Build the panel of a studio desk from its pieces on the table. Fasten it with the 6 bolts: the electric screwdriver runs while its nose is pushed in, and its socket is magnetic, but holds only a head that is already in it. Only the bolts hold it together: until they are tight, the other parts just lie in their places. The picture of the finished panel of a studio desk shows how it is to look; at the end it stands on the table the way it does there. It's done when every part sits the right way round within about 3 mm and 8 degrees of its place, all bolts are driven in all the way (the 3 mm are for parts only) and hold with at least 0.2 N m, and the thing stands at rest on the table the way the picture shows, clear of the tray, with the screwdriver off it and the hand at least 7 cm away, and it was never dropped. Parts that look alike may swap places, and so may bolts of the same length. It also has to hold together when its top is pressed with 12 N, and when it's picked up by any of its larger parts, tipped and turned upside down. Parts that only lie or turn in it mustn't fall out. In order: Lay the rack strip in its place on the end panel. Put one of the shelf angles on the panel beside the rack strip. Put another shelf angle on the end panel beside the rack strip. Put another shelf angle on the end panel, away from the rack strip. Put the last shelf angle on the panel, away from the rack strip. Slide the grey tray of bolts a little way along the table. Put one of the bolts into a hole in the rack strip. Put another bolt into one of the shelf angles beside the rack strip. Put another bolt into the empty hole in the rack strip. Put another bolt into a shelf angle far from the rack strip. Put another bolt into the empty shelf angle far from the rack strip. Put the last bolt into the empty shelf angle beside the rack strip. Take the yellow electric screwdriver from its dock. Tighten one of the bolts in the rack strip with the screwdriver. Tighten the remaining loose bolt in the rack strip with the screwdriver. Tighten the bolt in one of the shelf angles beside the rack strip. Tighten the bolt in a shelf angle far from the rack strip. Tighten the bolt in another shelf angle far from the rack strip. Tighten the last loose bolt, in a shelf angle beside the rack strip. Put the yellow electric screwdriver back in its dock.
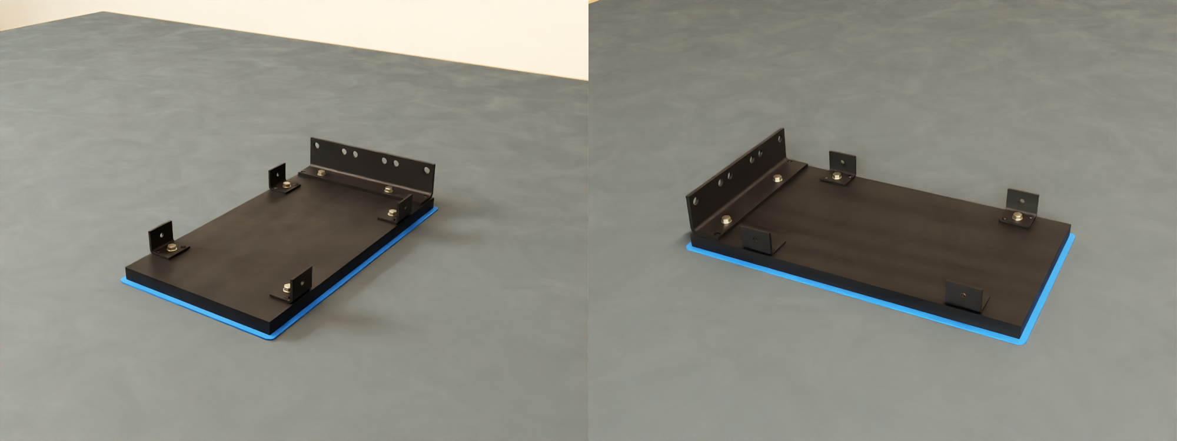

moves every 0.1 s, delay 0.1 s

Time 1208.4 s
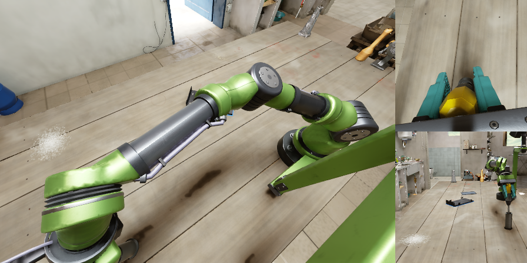C559 R445585229461580454424500565036e523552308

R504480504497500502500
R503481503498500502500
R502482503498500502500
R502486501
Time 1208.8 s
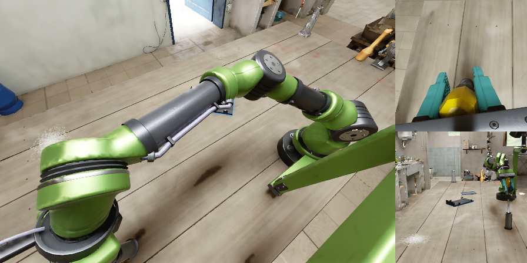C559 R446577231458576451424500565036e524549312

R501490501
R500494500
hold
R500499500
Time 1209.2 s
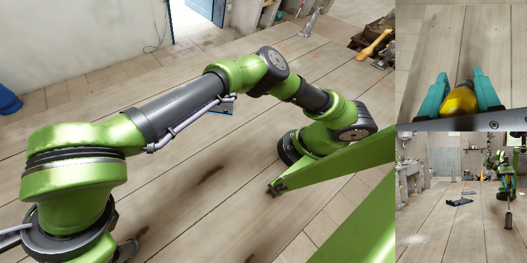C559 R446573231457576450424500565036e525547313

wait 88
R501498504
R502497508500502500500
R504498518500504500500
R508500529501506499500
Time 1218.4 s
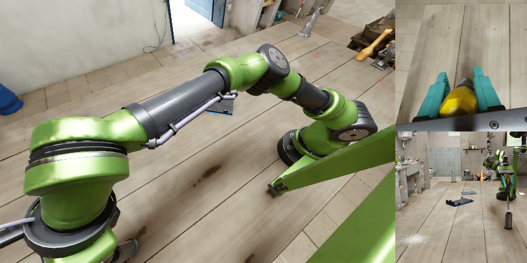C559 R447573233457575451425500566036e526547314

R509501532501506499500e509494530
R508502527501505499500
R507503523501505498500
R508503520501504499500e515482513
